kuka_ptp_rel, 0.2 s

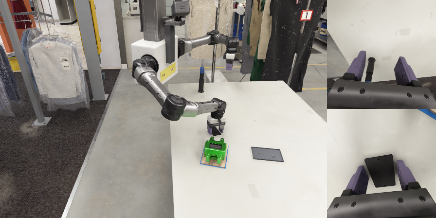R joints 78 36 -102 104 76 -74 116, 484 -149 15, 0 0 -100, -71 -70 0, 62. L joints 90 72 -80 125 96 -98 63, 402 341 239, 1 0 -100, 17 -99 0, 62. Torso joints 261. Base. Camera 829 -1340 878, -44 74 -50, 87 49 -3

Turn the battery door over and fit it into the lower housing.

R: PTP_REL {A1 0.08, A2 0.05, A3 0.05, A4 0.10, A5 0.07, A6 -0.09, A7 0.02}
R: GRIP(56.2)
